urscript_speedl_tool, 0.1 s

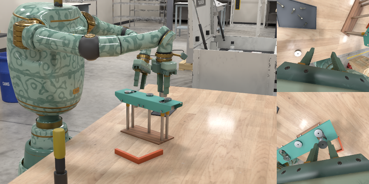R 103 412 1554, 0 100 2, 53 1 -85, 30. L 9 495 1951, -14 90 -40, -48 -42 -77, 56. Base. Camera 635, 0 26 97, 100 -1 0

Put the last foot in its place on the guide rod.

speedl(in_tool([-0.005, 0.001, 0.014, 0.00, 0.00, 0.00]), a=5) # right
rq_move(255) # right
speedl(in_tool([-0.134, -0.163, 0.079, 0.89, -0.20, 0.15]), a=5) # left
rq_move(125) # left
set_base([0.000, 0.000, 0.00])
